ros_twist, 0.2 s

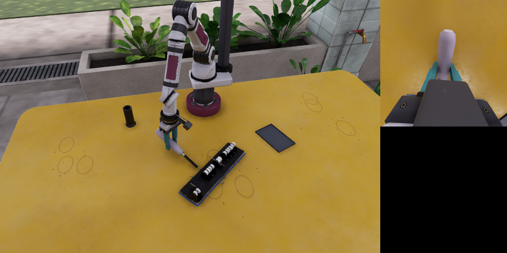R 274 -194 47, -3 -3 -100, -64 76 0, 29. Camera 1053 -237 860, -73 11 -68, 18 98 -2

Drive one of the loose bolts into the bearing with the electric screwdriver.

twist: {linear: {x: 0.012, y: 0.014, z: -0.008}, angular: {x: 0.03, y: 0.01, z: 0.00}}
gripper: {position: 0.000}
